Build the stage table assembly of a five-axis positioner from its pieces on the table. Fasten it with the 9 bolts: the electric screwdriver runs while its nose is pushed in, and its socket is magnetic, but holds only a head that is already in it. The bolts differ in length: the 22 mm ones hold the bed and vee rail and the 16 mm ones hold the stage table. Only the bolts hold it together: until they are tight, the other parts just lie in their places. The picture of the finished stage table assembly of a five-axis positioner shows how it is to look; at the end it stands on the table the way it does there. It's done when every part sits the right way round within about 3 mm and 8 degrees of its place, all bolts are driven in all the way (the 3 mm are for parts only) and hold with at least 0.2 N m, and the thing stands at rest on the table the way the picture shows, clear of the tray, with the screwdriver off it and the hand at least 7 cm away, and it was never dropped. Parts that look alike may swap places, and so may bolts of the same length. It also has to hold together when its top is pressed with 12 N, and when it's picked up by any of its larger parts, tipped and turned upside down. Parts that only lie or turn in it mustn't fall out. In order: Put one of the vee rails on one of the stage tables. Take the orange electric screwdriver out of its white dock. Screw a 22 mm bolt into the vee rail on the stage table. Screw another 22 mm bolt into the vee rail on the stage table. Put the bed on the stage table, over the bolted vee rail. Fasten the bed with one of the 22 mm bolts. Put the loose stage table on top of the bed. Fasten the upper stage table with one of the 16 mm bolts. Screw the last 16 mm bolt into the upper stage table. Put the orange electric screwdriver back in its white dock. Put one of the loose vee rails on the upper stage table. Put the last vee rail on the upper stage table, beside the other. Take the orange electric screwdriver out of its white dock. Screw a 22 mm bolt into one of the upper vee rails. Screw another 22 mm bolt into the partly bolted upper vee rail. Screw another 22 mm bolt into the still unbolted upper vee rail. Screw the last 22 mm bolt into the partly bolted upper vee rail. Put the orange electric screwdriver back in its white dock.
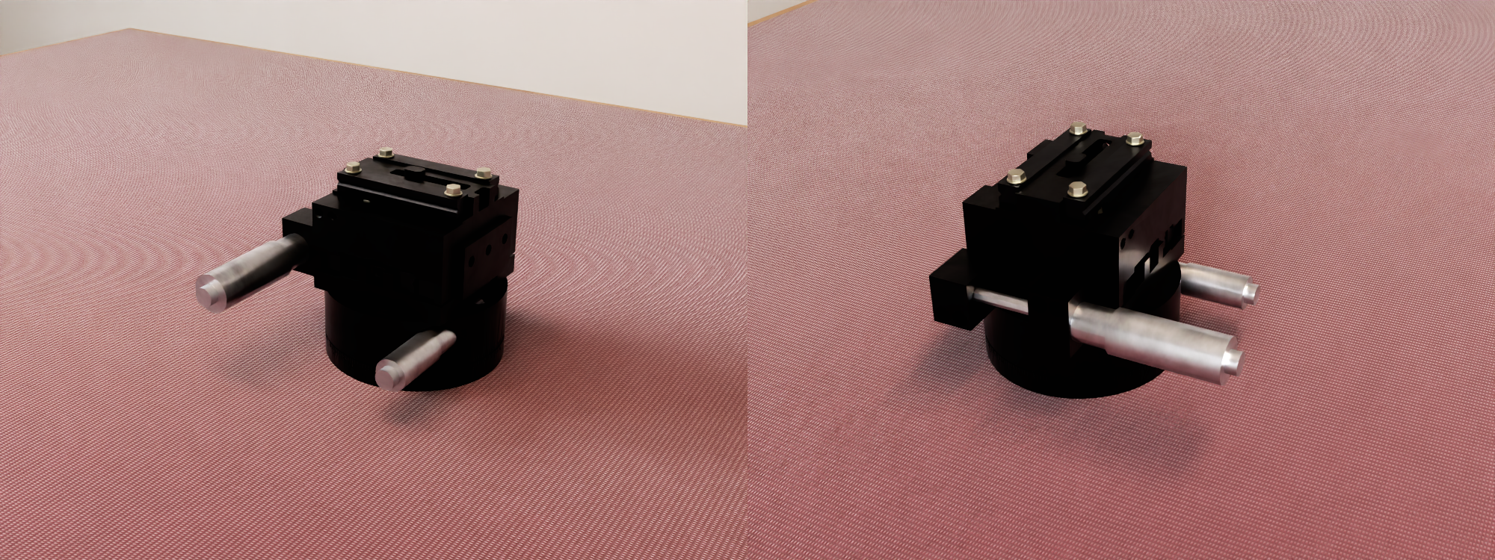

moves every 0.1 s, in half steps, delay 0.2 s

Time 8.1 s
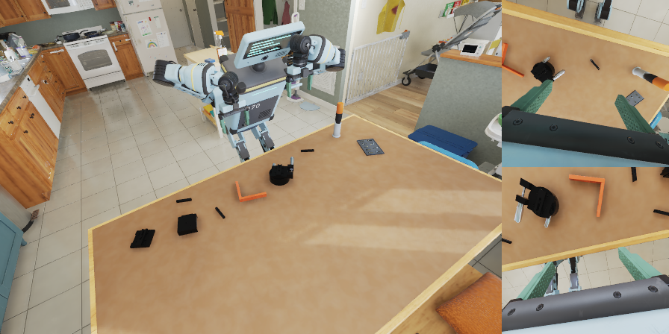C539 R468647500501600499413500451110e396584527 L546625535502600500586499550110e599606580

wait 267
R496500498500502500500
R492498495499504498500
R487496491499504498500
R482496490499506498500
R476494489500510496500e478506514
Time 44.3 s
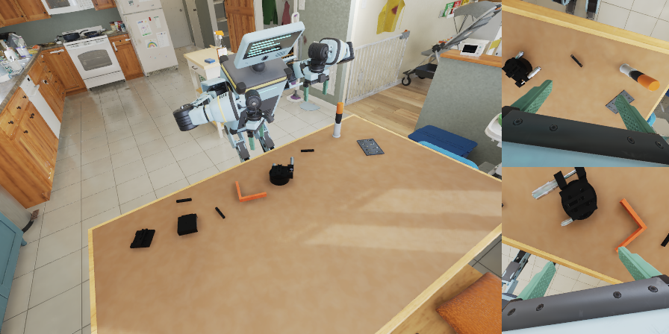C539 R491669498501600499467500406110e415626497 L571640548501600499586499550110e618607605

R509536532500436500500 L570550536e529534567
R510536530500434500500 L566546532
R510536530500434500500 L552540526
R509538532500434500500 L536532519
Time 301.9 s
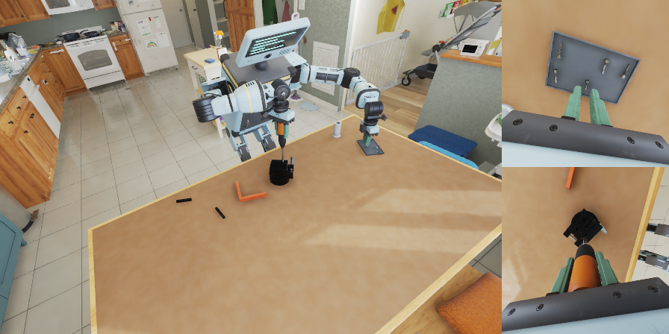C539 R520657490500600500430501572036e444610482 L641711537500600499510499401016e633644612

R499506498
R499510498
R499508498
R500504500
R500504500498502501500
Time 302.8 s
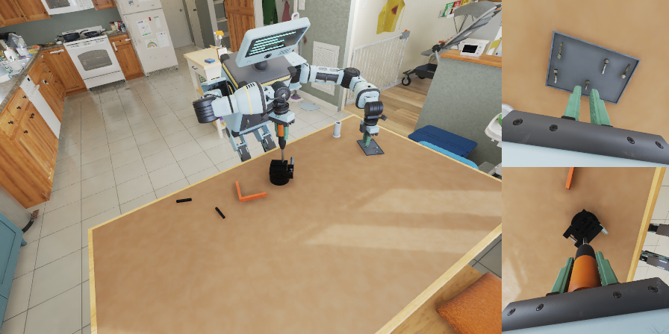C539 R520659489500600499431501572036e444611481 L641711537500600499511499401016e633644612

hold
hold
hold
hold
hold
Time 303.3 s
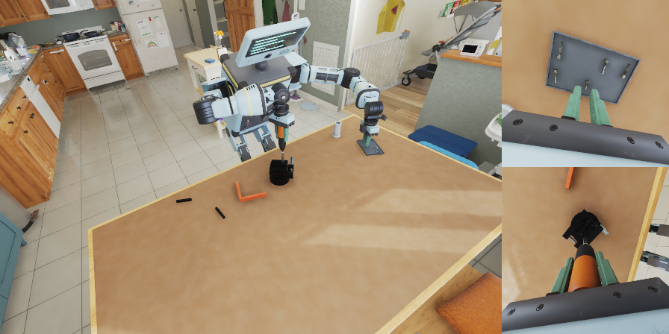C539 R520660489500600499431501572036e443612481 L641711537500600499511499401016e633644612

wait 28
R500500500 L500504500500500500494
R500506500 L500516500500496500500
R500510500 L500526500
R500510500 L500526500500498500500e498504497
R500512500 L500518500
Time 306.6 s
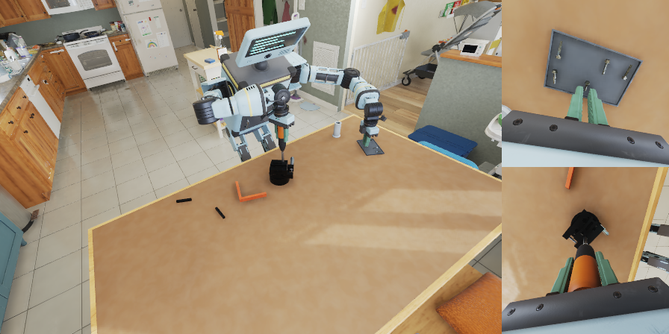C539 R520661489500600499431501572036e443612481 L641713537500600499512499401010e633645612

L501508497
L500504500
hold
R500508500 L500500500500500500490
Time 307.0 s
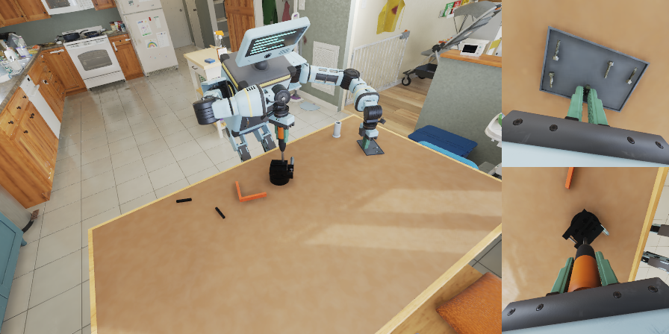C539 R520662489500600499431501572036e443612481 L641716537500600499513499401010e632645611

hold
hold
hold
R500508500
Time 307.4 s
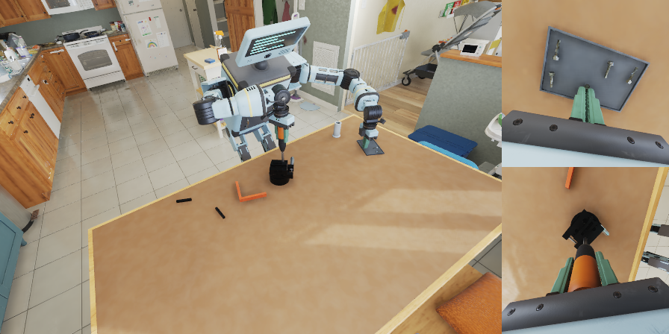C539 R520662489500600499431501572036e443612481 L641716537500600499513499401003e632645611

hold
R501508502
hold
R500508500
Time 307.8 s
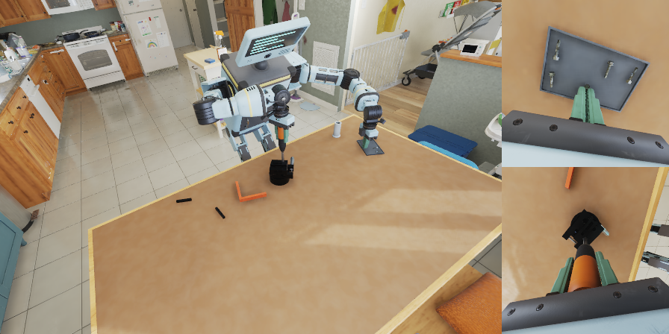C539 R520662489500600499431501572036e443612481 L641716537500600499513499401003e632645611

R500508500
L499494498498498501500
L495480496498494501500
L488470493499486503500
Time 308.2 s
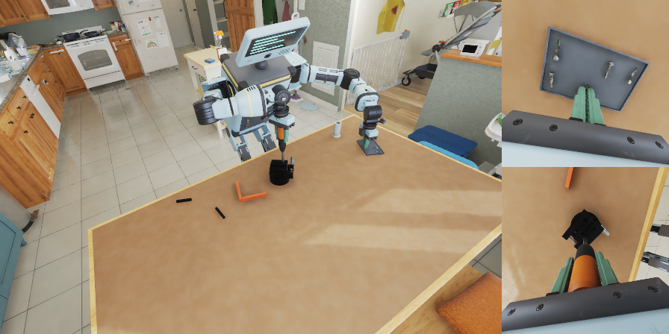C539 R520662489500600499431501572036e443612481 L641716537499600499513499401003e632645611

L477472491497476507500
L468480487497468509500
L464484488498466511500
R501508502 L461486487498466511500
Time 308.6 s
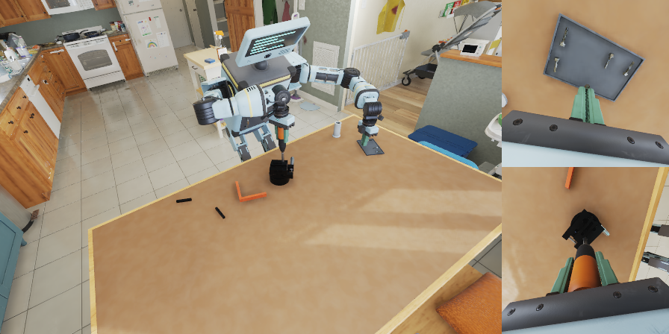C539 R520662489500600499431501572036e443612481 L637710535496600496527497404003e633644612

L462486486499464510500
L462486486499464510500
R500508500 L461486484499466510500e500494496
L461488484500466512500
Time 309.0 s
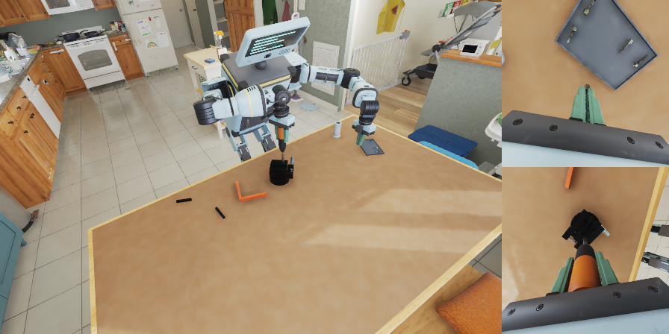C539 R520663489500600499431501572036e444612481 L629707532490599493552499415003e633644612

L460488485500466512500
L460488485500466512500
L461486484501466513500
L462488486501466513500
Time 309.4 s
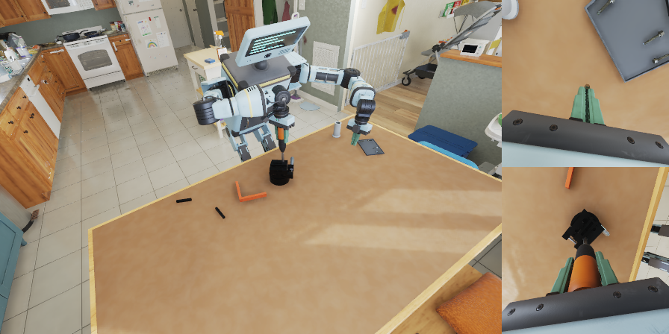C539 R520663489500600499431501572036e444612481 L620704529484598490573504431003e632644610

L462490486501466513500
R500508500 L462490486503466512500
L460488485504466514500e499496491
R500508500 L459488484504466514500
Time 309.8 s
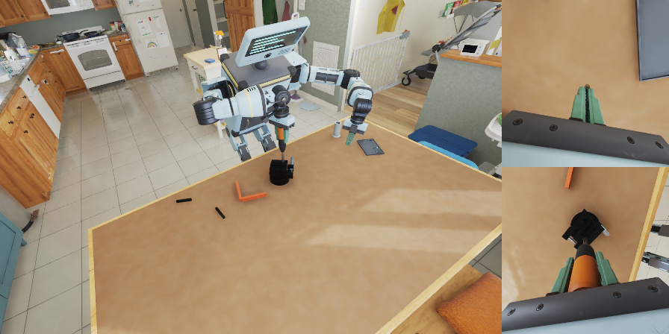C539 R520663489500600499431501572036e444612481 L611702526478596486587513453003e632645609

L460490485504466514500
R500508500 L460490485505466516500
L461490484507468515500
L461492484507468515500
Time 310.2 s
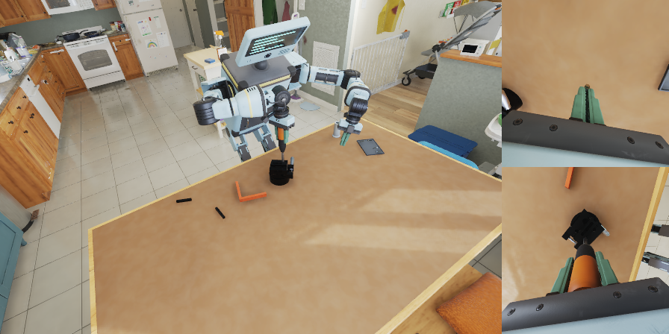C539 R520663489500600499431501572036e443613481 L602699523472594483595524478003e632645607

L461492484507468515500
R500508500 L460492483507468515500
L461490484508468516500
L461490484508468516500e498498489
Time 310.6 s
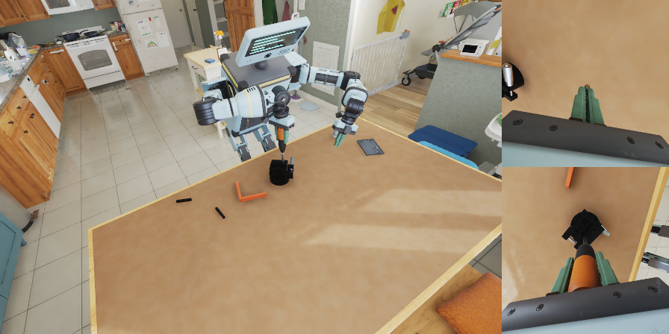C539 R520663489500600499431501572036e443613481 L593697519466592480594535504003e631646605

R500508500 L461492484508468516500
L461492484509468518500
L462490486511470517500
L462490486511470517500
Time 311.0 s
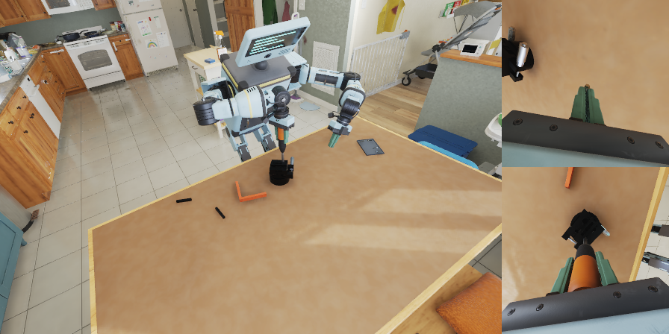C539 R520663489500600499431501572036e443613481 L584695516460589477584545529003e630646602

R500510500 L460490485511470517500
L460492485511470517500
L460492485512470518500
L460492485513470520500
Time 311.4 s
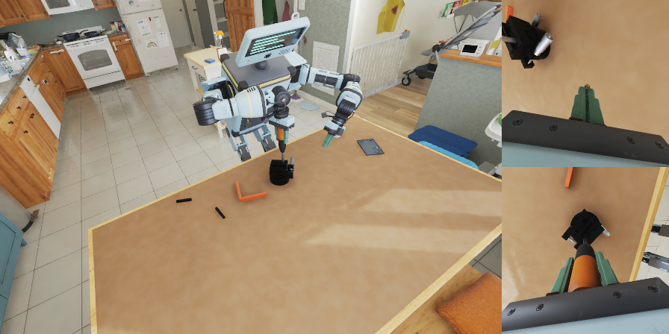C539 R520663489500600499431501572036e443613481 L576693513455585474569552551003e629647599

L460492485512472518500
R500510500 L461492484512472518500e495498484
L461492484515472519500
L462492486515472519500
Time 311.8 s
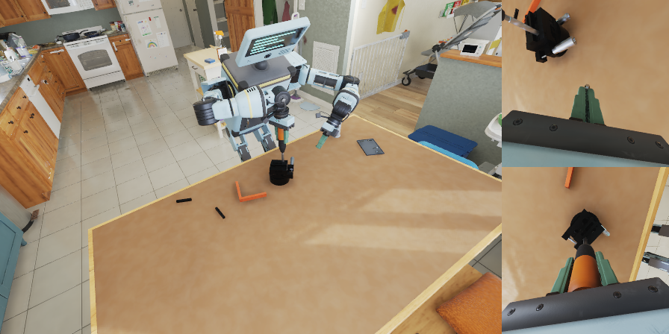C539 R520663489500600499431501572036e443613481 L567691510449581471547554569003e627649596

L464492485515472519500
L464492485515474519500
L466492484516474521500
L466494484516474521500
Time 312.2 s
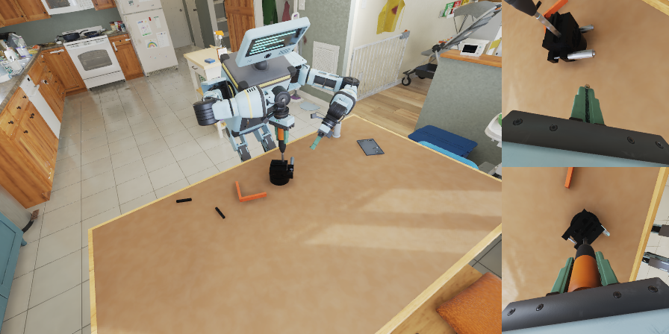C539 R520663489500600499431501572036e443613481 L559689507444577469523550583003e626650592

L467494486516474521500
L465494487516474521500
L464496488519476521500
L465498487519476521500
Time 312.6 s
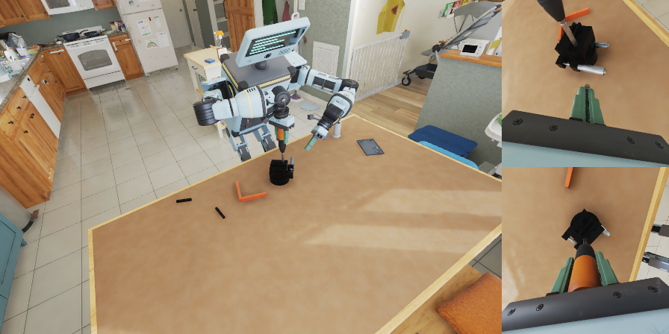C539 R520663489500600499431501572036e443613481 L551688503438571466498541591003e624651589

L468496487519476521500
L468496487519478521500e491502487
L468496487519478521500
L471496488519478521500
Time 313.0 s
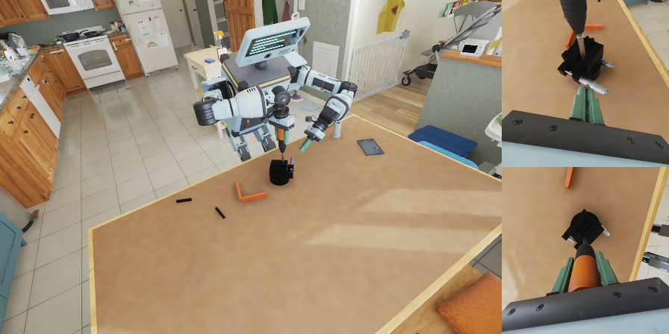C539 R520663489500600499431501572036e443613481 L543687501433566465475525594003e621654586

L475500490519478521500
L480502491516482518500
L487502494511488514500
L493502497509492511500
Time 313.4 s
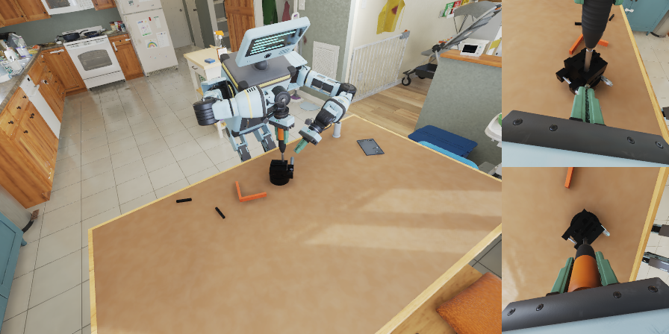C539 R520663489500600499431501572036e443613481 L537686498429560462457506590003e619655583

L497502499
L500500500501498502500
hold
hold
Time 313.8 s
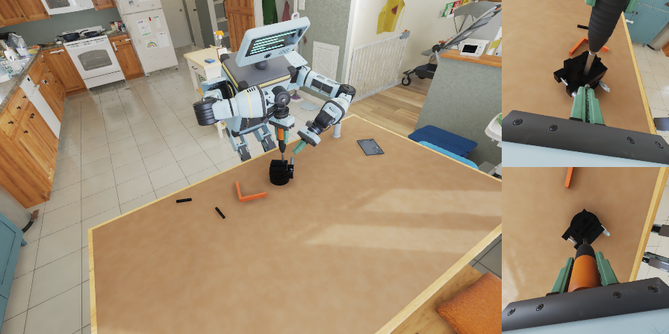C539 R520663489500600499431501572036e443613481 L536687498428557462452498588003e618657583

hold
R500506500
R500496500
R500482500
R500470500500496500500
R500456500502488496500
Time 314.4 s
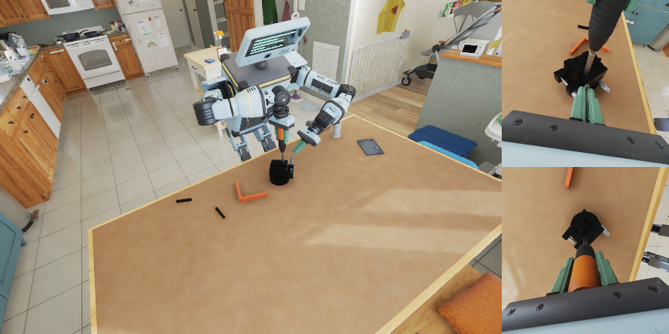C539 R520663489500600499431501572036e443613481 L536687498428557462452498588003e619657583

R502466499505470490500
R500482496506454484500
R500488496504446481500e470514498
R501486497503444479500
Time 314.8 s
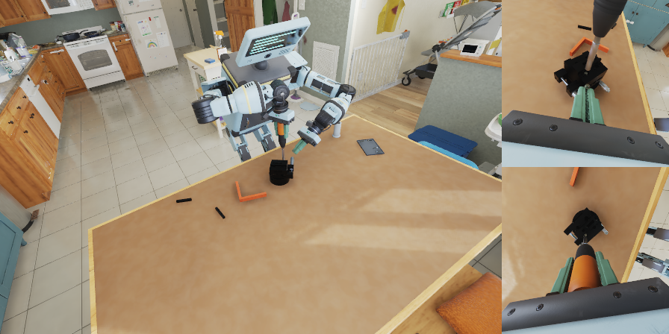C539 R520656489504600501423502564036e442611481 L536686498428557461452498588003e619657583

R501484497502442477500
R501484497499444477500
R501488497496444476500e473518498
R503488498495444474500
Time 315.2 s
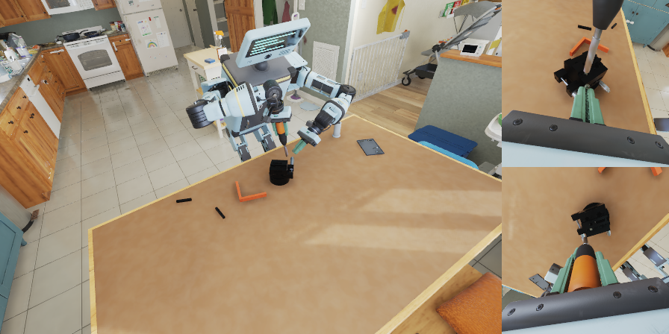C539 R521653488518598508405515526036e435616481 L536686498428557461452498588003e619657583

R503490498495448474500
R502496499495452477500
R504494500494462480500
R503498501496476486500
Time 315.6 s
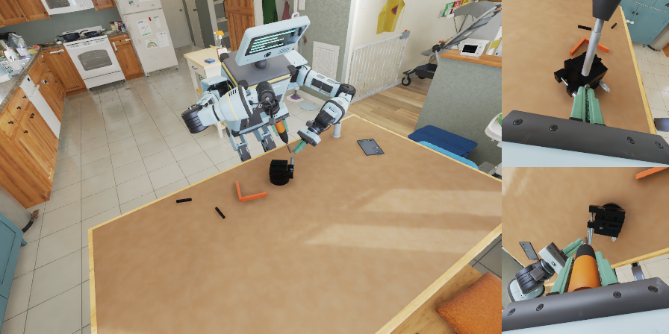C539 R521651488531594515407534484036e430621481 L536687498428557462452498588003e618656583

R500500500497488492500 L500500500
R500498500
hold
hold
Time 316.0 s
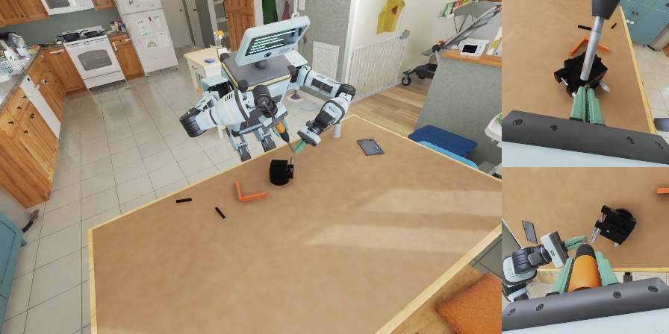C539 R522651488538590519417543465036e427624481 L536687498428557461452498588003e618656583

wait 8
R500502504
R499510513
R496514517
R500508512
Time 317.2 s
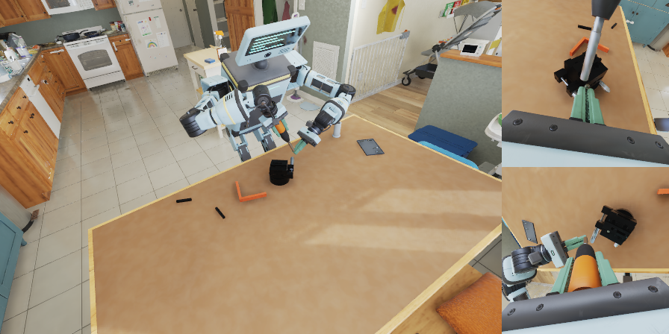C539 R522651488538590519417543465036e427624481 L536687498428557462452498588003e618656583

R502502503503504501500 L500498500
R501500502504508502500e498492501 L500498500
R500500500507512503500
R498498501507516503500
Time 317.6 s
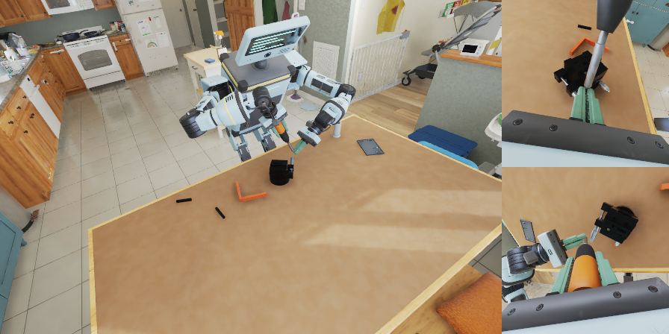C539 R522653490538590519416542466036e427625481 L536687498428558462452498588003e618656583

R498500501508520505500
R500498500512526507500
R499498498514532507500
R500498500514534507500
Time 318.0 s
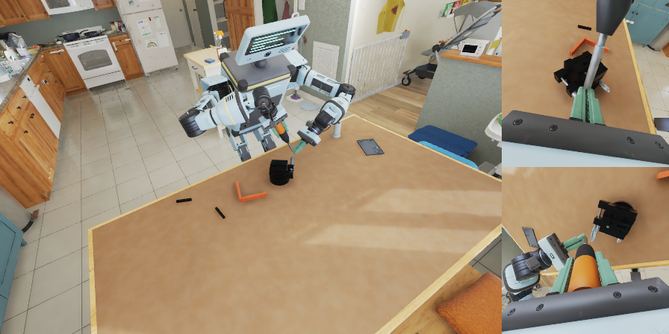C539 R522654490538591519412542478036e426624481 L536687498428557462452498588003e618656583

R498496501514532507500
R498496501514532507500
R498498501514532507500
R501498502514532507500e498488501
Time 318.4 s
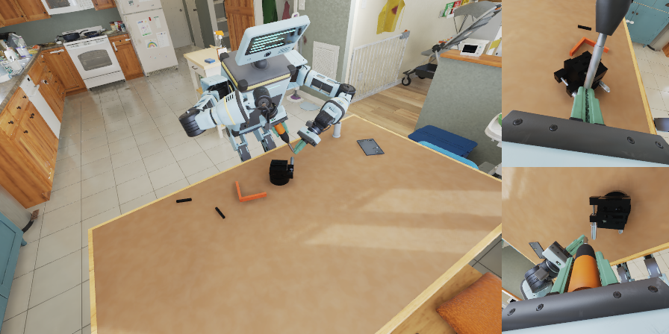C539 R522654490537591519407537505036e426623481 L536686498428557462452498588003e618656583

R501498502514530507500
R500498500514530507500
R498498501513532506500
R498498501514532507500
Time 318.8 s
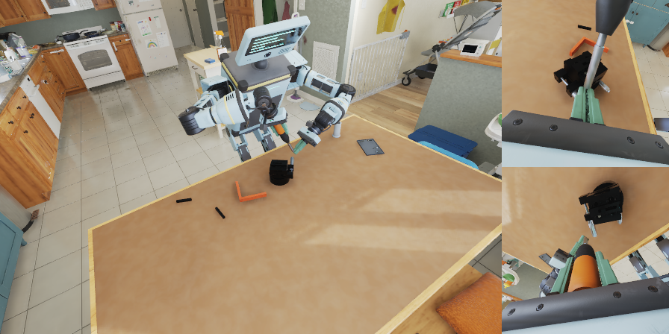C539 R522654490537591519410530532036e426622481 L536687498428557462452498588002e618656583

R500498500514532507500
R500498500514532507500
R500498500513530506500
R500498500512528507500
